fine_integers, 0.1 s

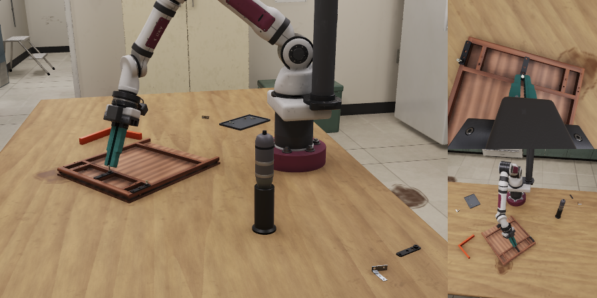R 470 40 807, 28 34 -90, 79 -62 1, 6. Camera 360 1285 1254, -13 -94 -33, -99 14 -2
46992,4012,80684,-25936,-12646,-6159,607

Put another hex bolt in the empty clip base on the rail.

46983,4111,80583,-25934,-12643,-6163,377
